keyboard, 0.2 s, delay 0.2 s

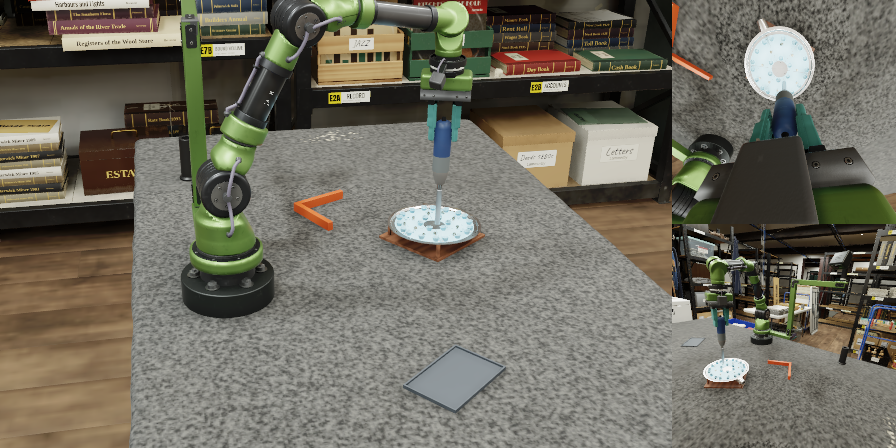R 213 525 1528, 1 100 4, 99 0 -14, 34. Camera 1534, 0 43 90, 100 -1 0

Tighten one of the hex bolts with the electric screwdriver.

> a13 f4 s1 k1 l4 x34
